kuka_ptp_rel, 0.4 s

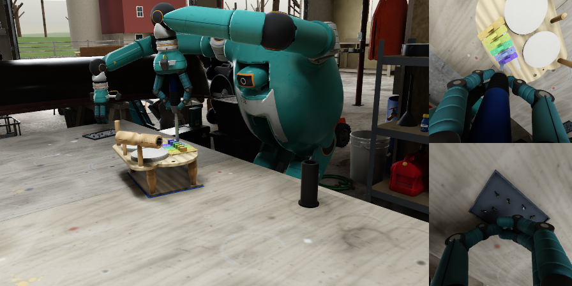R joints 74 90 -68 77 -81 72 134, 494 -534 43, 0 0 -100, 63 78 0, 0, tips 0 -5 128, 12 3 129, -12 4 130. L joints 110 47 -67 84 -84 102 17, 532 93 205, -6 4 -100, 70 -72 -7, 17, tips 0 18 145, 12 -17 146, -12 -16 147. Torso joints 416. Base. Camera 1105 1008 383, -59 -76 -26, -79 62 -3

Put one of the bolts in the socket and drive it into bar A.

R: PTP_REL {A1 -1.30, A2 0.21, A3 2.41, A4 0.41, A5 -0.58, A6 0.92, A7 -41.57}
L: PTP_REL {A1 0.08, A2 -0.11, A3 -0.25, A4 -0.17, A5 0.01, A6 -0.22, A7 -0.06}
L: GRIP(2.0)
